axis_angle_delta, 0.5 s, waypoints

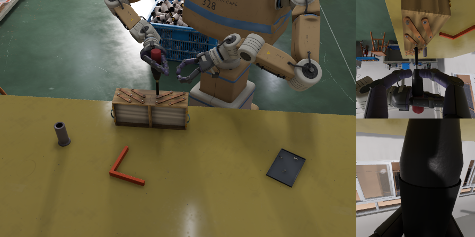R 526 -13 1063, 72 69 2, -69 72 3, 0, tips 0 24 142, 0 31 157. L 419 -5 982, 55 -66 -50, 77 64 0, 12, tips 0 15 130, 0 -14 131. Base. Camera 1282 576 1781, -60 -39 -70, -56 83 1

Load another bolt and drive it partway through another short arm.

right position: 0.0 0.2 -0.3; rotation: -0.64 0.77 0.04 0.4; thumb: 1.3 3.3 -3.4; index: -1.2 -6.2 -2.3
left rotation: 0.83 -0.49 -0.25 0.1; thumb: 0.0 0.0 0.0; index: 0.0 0.0 0.0
base: 0.0 0.0 0.0
